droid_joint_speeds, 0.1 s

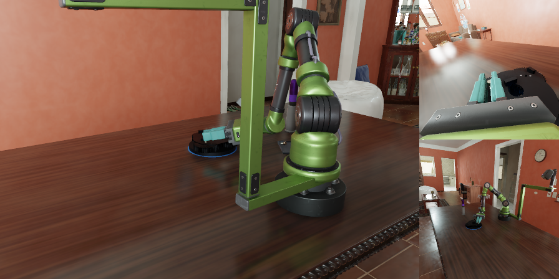R joints 37 45 13 132 81 80 -23, 400 45 824, 65 73 -22, 75 -66 2, 13. Camera -494 604 1175, 80 -51 -33, -54 -84 0

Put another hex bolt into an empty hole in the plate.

[0.06, 0.12, 0.04, -0.02, -0.05, 0.12, -0.15, 1.00]
